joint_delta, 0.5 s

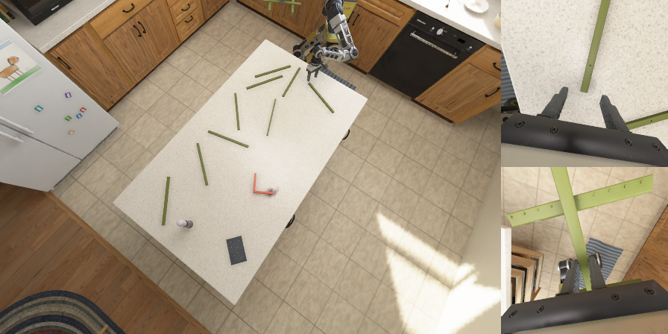R joints 111 32 -108 109 105 -78 73, 400 -102 152, -1 -1 -100, 0 -100 1, 17. L joints -53 42 68 122 57 -112 110, 126 554 70, -12 16 -98, 79 61 0, 60. Torso joints 333. Base. Camera 540 1716 1364, -1 -30 -95, -100 -9 4

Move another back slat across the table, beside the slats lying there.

R500500501499502498499483 L497488483480481530480476 B500500500
